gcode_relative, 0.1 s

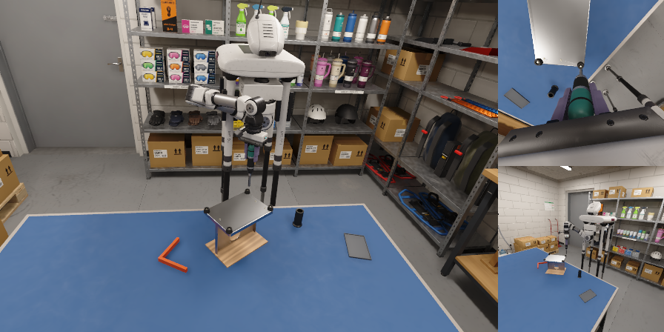R 589 -102 1128, 0 0 -100, -63 -78 0, 32. Base. Camera 1636 -299 1700, -85 16 -50, 14 99 7

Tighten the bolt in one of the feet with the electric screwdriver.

G91 G1 X1.8 Y-1.3 Z-2.4 A0.0 B0.0 C-2.3 S1.4
